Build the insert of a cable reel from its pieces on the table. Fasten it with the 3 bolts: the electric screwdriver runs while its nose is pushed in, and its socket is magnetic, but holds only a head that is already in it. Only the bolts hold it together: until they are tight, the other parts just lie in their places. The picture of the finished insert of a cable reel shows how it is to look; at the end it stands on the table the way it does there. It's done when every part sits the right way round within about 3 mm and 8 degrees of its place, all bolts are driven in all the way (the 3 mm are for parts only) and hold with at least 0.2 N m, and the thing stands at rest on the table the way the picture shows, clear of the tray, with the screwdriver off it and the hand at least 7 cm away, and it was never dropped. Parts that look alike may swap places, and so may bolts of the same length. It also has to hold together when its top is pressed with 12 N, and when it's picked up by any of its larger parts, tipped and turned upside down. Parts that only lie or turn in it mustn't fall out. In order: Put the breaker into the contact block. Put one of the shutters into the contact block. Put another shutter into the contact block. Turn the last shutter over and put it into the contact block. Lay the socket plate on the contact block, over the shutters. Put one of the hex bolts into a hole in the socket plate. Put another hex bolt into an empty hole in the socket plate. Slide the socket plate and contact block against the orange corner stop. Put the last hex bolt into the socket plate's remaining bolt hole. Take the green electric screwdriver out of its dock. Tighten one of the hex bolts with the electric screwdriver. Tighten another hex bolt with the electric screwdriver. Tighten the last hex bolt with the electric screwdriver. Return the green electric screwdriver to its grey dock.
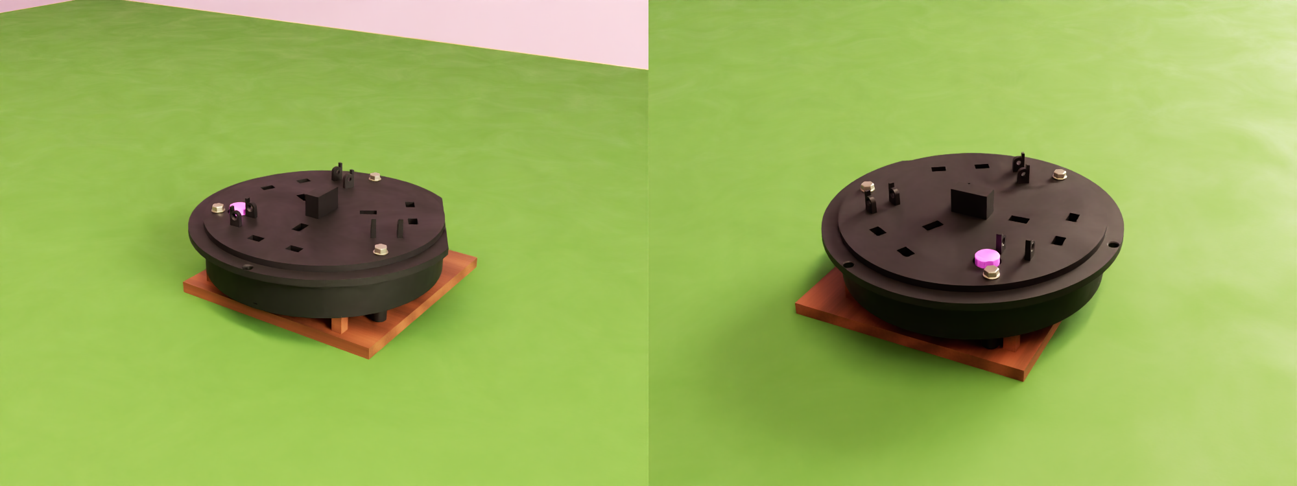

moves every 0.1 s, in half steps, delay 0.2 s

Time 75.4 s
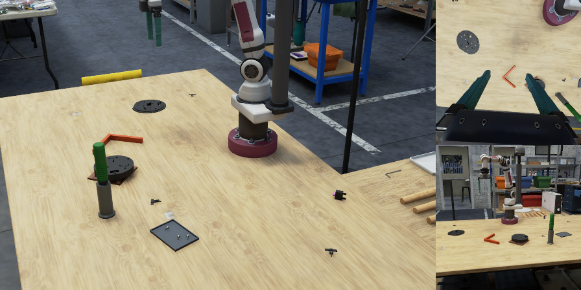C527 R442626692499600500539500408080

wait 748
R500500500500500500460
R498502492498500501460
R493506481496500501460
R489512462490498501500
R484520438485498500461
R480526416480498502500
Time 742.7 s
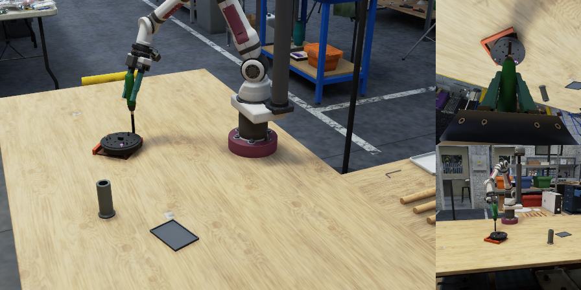C527 R420667665471590468574500433030

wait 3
R500504500
R500508500
R500510500
R500510500
R499510498
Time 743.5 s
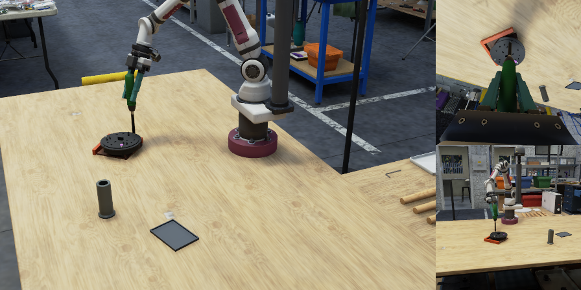C527 R420667665471590468574500433030

R499510498
hold
R500510500
hold
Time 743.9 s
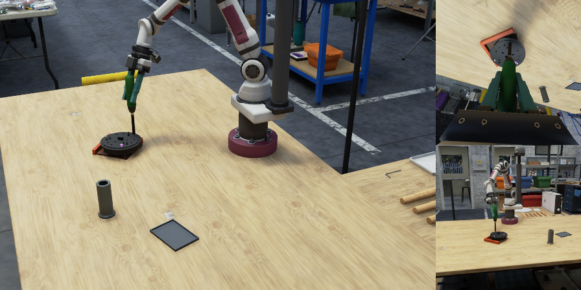C527 R420668665471590468574500433030

R500512500
hold
hold
R501514498
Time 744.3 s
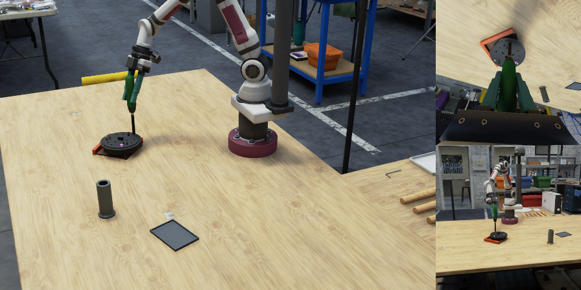C527 R420668665471590468574499433030

hold
hold
hold
hold
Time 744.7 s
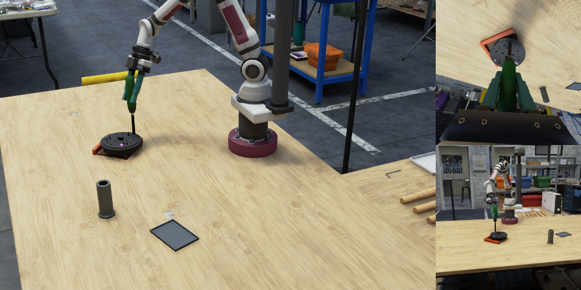C527 R420668665471590468574500433030

hold
hold
hold
R499514498
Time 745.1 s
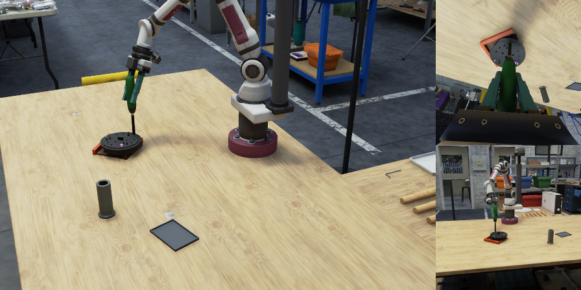C527 R420669665471590468574500433030

hold
hold
hold
hold
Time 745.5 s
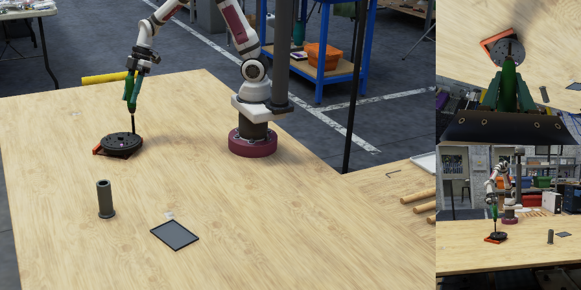C527 R420669665471590468574500433030

hold
hold
hold
hold
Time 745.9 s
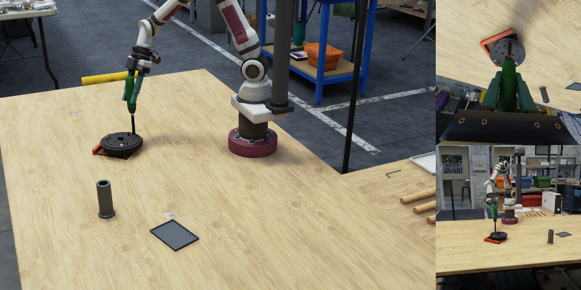C527 R420669665471590468574500433030

R502514499
hold
hold
R499514498
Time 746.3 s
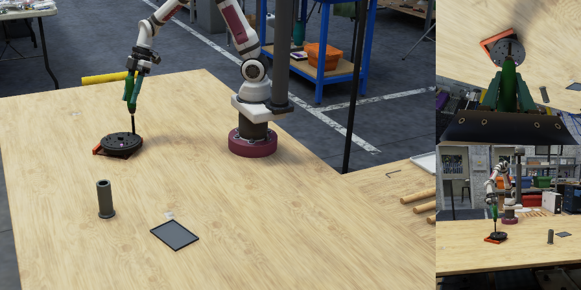C527 R420669665471590468574500433030

hold
hold
hold
hold
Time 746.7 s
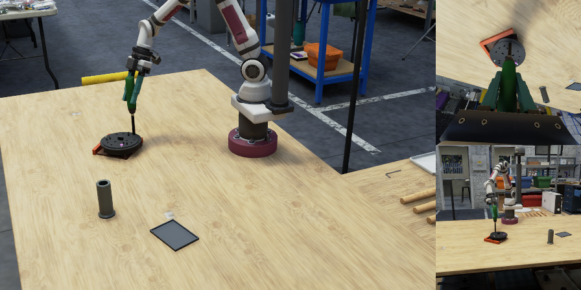C527 R420669665471590467574499433030

hold
hold
hold
hold
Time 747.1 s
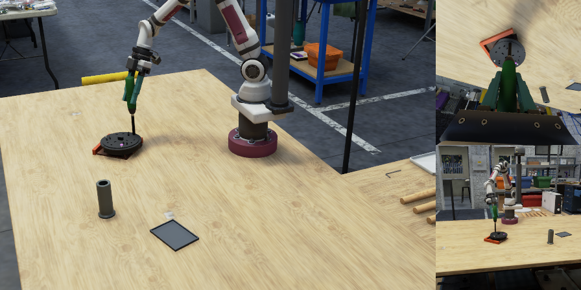C527 R420669665471590467574499433030

hold
hold
R501514498
hold
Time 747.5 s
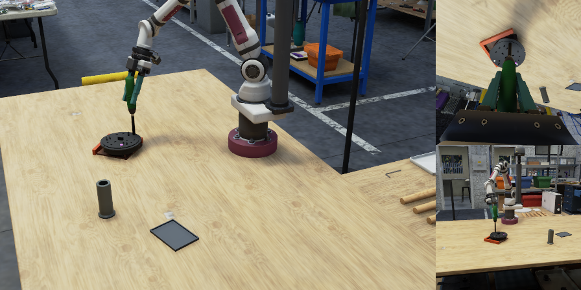C527 R420669665471590467574499433030

hold
hold
hold
R499516498
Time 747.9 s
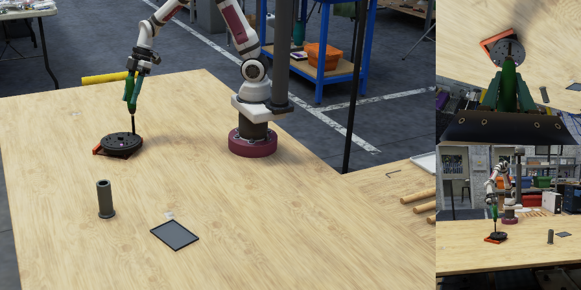C527 R420669665471590468574500433030

hold
hold
hold
hold
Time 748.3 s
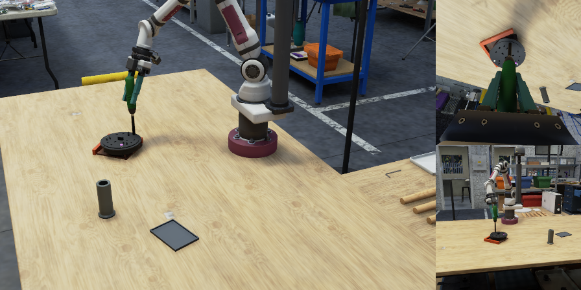C527 R420669665471590468574499433030

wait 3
R501514498
R500508500
R498502501499500498500
R491498505498500492500
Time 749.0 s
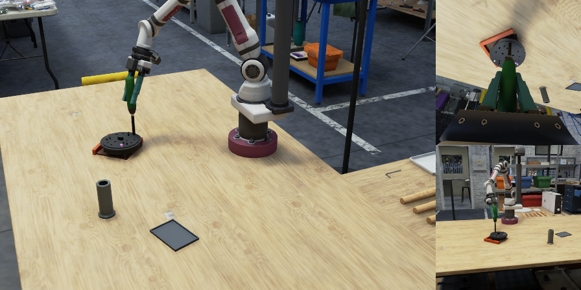C527 R420669665471590468574500433030

R486498508494500487500
R478502510491502484500
R474506512490502480500
R470506513488500479500
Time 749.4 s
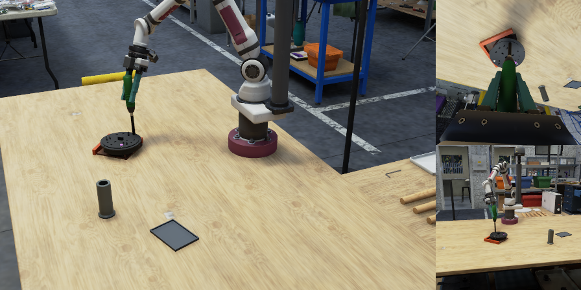C527 R419668666477591465574493433030

R467508516487500477500
R465512516487502477500
R465512516488502479500
R472510512489502484500
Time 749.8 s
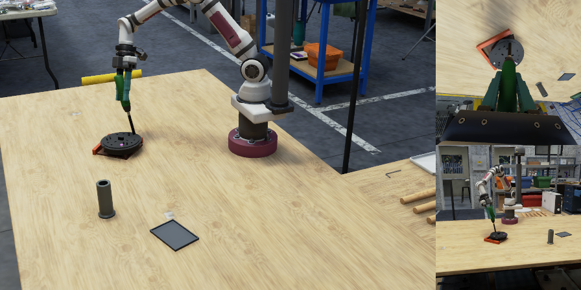C527 R413669669494590458571474435030

R479506508493502491500
R488500503
R494494500
R498488499499502502500
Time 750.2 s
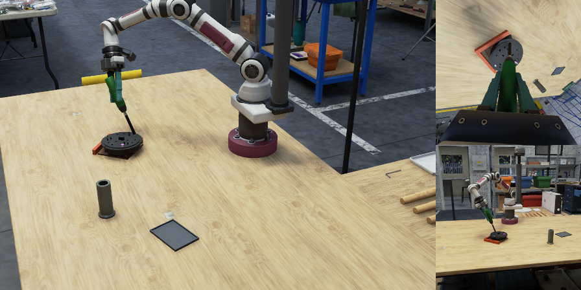C527 R408671671508587451565458437030

R500486500
hold
hold
hold
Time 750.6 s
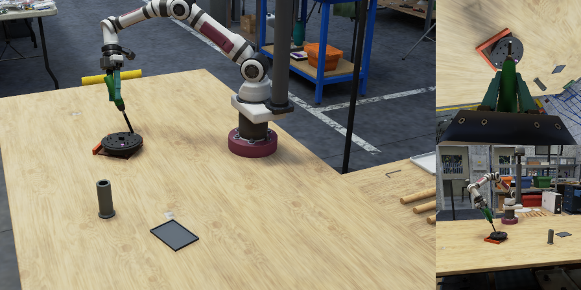C527 R408670671506587451565459436030

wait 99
R500494500
R499486498501498502500
R494478493502496506500
R490472486504492513500
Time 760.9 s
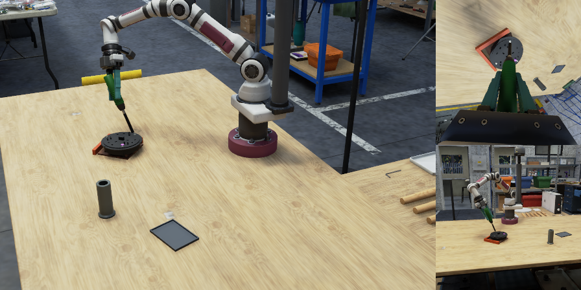C527 R408669671506587451565459436030

R484474480506488519500
R481480476509484524500
R477484471511482530500
R477482469511482532500
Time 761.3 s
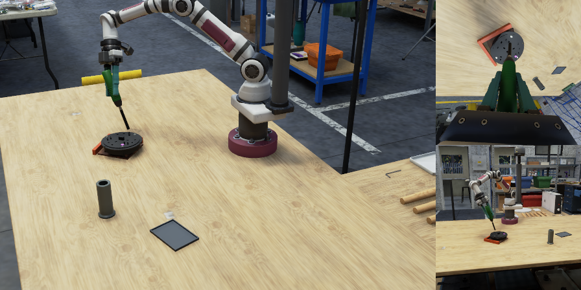C527 R406664669501588453572467439030

R477482471511482530500
R480488473510482526500
R483494478506486521500
R490500486504492513500
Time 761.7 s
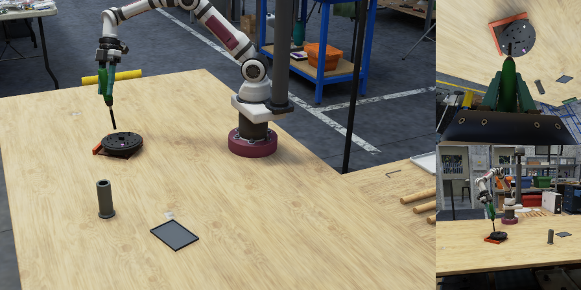C527 R401662663489591459583486446030

R494500495502496506500
R498500499501498502500
hold
hold
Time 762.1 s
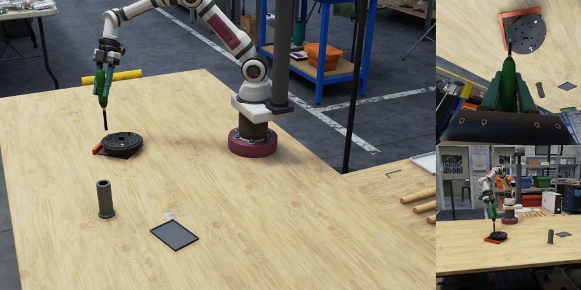C527 R398661659481590462589499454030

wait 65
R502502499
R502508501
R502514501
R502520501
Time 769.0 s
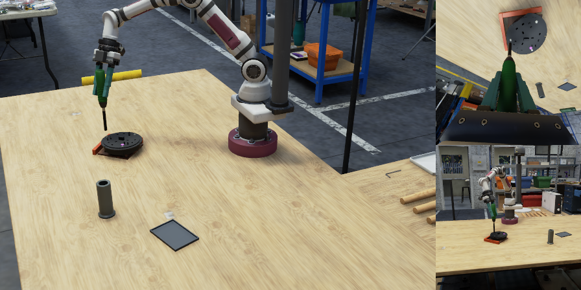C527 R398661659481590462589499454030

R502522501
R500516500
R500510500
R500506500
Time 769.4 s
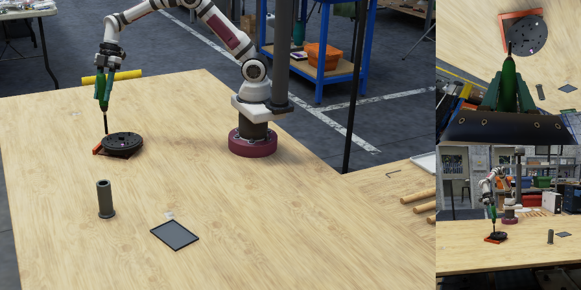C527 R399665659481590462589499454030

R502504499
hold
hold
hold
hold
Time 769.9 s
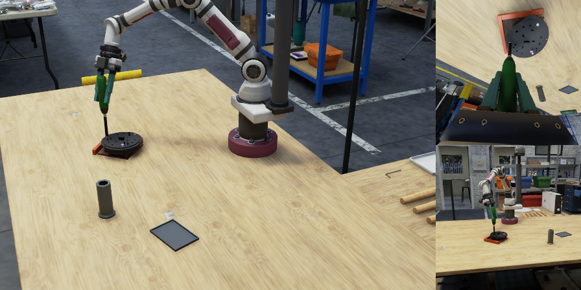C527 R399667659480590462589500454030

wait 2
R500506500
R500510500
R502512499
R502512499
R502512499
R501512498
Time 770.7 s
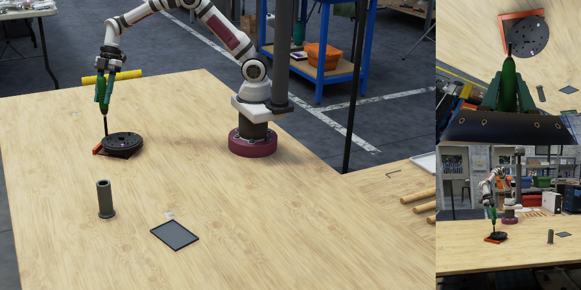C527 R399667659480590462589500454030

R501514498
hold
R501512498
R502514499
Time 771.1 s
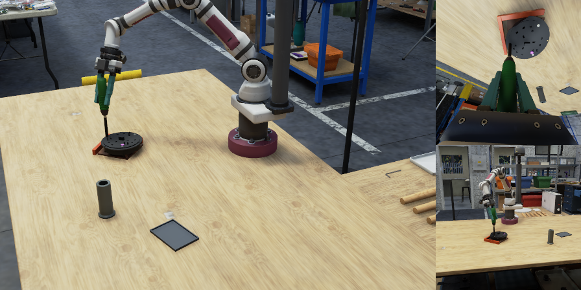C527 R399668659480590462589500454030

hold
R501516498
hold
hold
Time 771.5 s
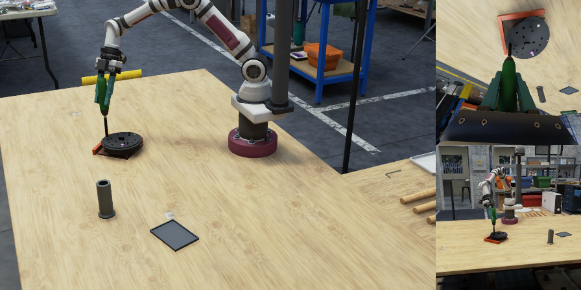C527 R399668659480590462589500454030

hold
R501516498
hold
R501518498
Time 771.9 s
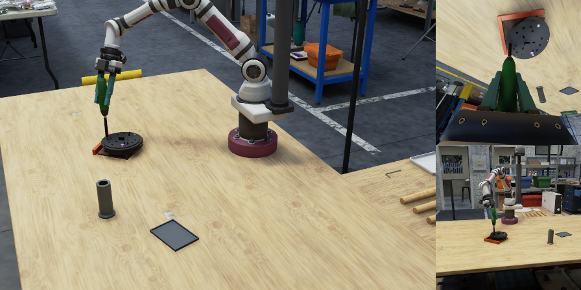C527 R399669659480590462589500454030

hold
hold
hold
hold
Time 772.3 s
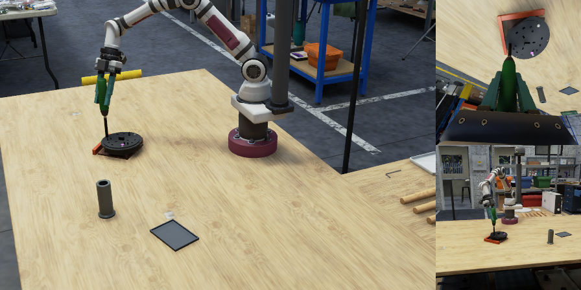C527 R399669659480590462589500454030

hold
hold
hold
hold
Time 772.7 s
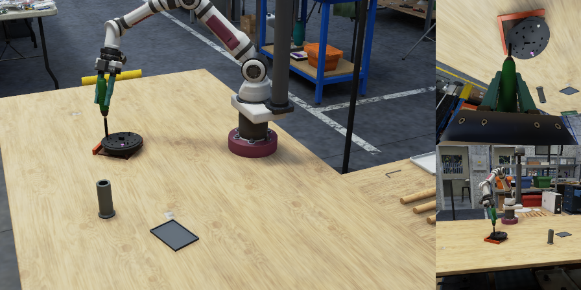C527 R399669659480590462589500454030

R501518498
hold
hold
hold
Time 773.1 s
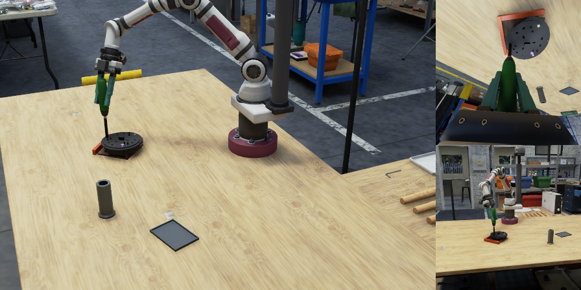C527 R399669659480590462589500454030

R501516498
hold
hold
R501516498
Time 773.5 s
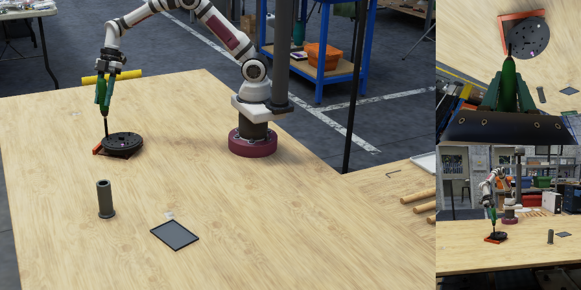C527 R399669659480590462589500454030

hold
hold
R501516498
hold
